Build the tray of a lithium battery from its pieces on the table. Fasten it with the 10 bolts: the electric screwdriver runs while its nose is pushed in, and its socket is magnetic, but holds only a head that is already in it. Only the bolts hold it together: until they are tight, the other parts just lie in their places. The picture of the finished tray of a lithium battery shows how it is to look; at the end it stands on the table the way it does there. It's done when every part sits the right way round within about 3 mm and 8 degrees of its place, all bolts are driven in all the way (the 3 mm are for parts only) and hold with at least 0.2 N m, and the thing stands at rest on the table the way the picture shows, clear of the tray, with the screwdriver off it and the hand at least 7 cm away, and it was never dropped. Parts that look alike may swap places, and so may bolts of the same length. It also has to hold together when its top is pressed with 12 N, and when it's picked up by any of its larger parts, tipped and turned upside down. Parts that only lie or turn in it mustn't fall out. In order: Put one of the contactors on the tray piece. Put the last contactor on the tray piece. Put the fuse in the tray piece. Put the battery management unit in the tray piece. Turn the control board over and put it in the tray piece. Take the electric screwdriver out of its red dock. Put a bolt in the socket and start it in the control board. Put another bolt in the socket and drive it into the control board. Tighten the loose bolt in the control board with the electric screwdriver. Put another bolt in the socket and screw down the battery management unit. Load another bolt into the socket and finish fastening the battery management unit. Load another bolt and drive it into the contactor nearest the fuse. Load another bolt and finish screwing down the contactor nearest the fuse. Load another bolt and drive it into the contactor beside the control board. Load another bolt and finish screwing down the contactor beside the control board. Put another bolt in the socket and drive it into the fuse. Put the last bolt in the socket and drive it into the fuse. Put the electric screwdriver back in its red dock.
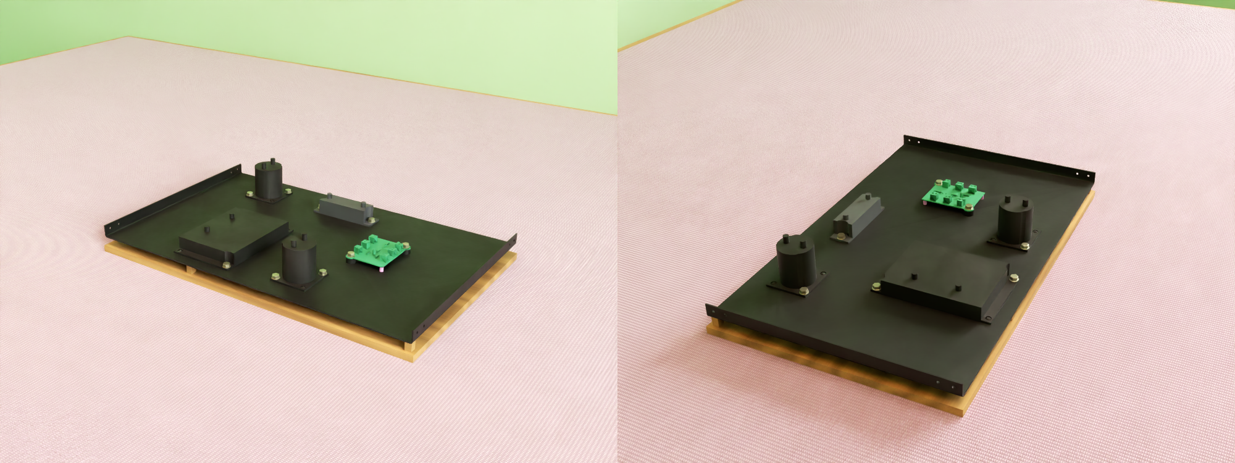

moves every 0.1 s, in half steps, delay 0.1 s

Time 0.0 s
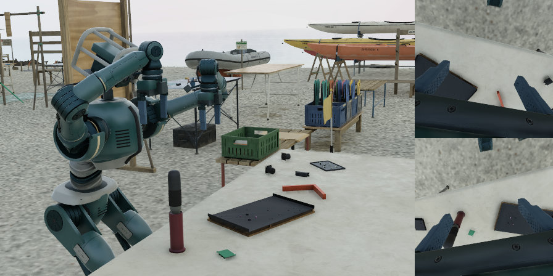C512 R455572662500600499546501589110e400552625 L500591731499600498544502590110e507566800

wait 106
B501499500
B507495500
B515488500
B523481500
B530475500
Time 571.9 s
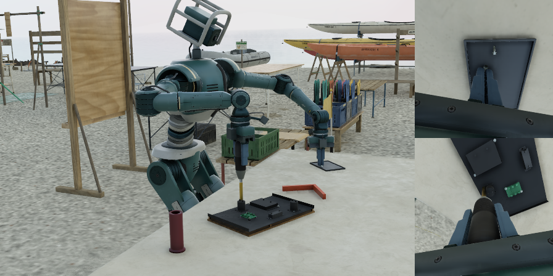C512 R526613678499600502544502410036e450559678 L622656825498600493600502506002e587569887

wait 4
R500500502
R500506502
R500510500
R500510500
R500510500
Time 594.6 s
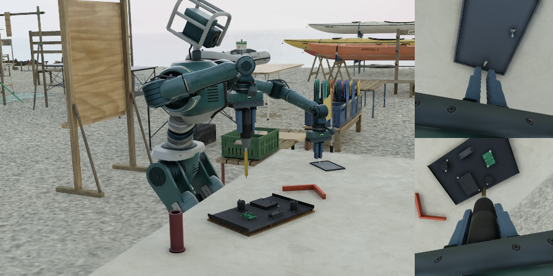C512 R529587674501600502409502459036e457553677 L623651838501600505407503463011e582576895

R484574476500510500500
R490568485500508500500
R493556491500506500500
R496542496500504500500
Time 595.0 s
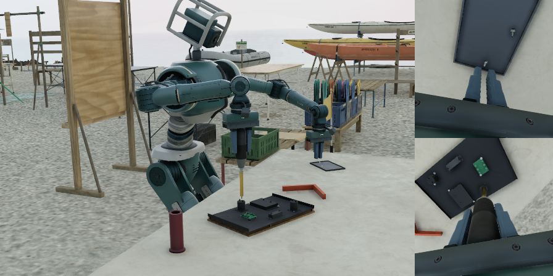C512 R525603668501600501406502467036e451556678 L623651838501600505407503463011e582576895

R498528498
R498516500
R500506502
R500500502
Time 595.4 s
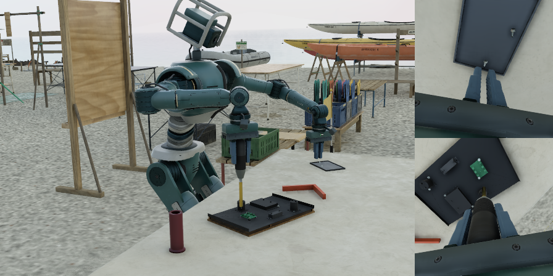C512 R524610668501600501405501469036e450558678 L623651838501600505407503463011e582576895

hold
hold
hold
hold
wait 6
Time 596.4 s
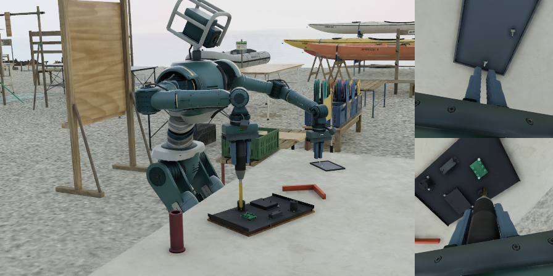C512 R524611668501600501405501469036e450558678 L623651838501600505407503463011e582576895

hold
hold
hold
hold
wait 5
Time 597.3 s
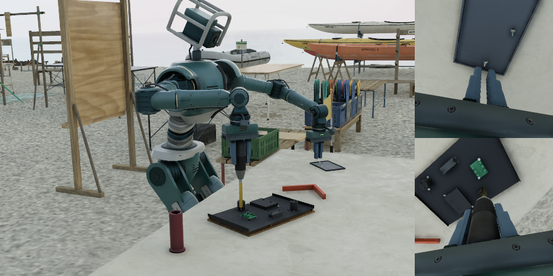C512 R524611668501600501405501469036e450558678 L623651838501600505407503463011e582576895

hold
hold
hold
hold
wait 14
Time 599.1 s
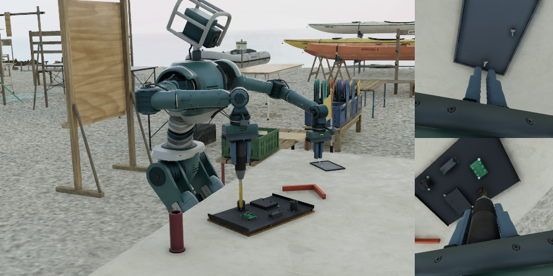C512 R524611668501600501405501469036e450558678 L623651838501600505407503463011e582576895

hold
hold
hold
hold
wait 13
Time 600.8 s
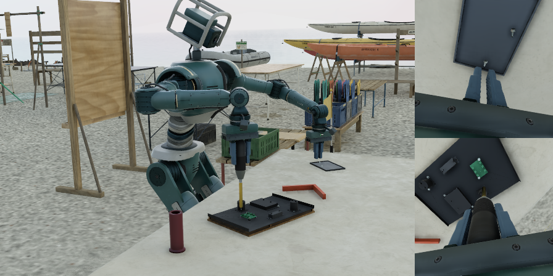C512 R524611668501600501405501469036e450558678 L623651838501600505407503463011e582576895

hold
hold
hold
hold
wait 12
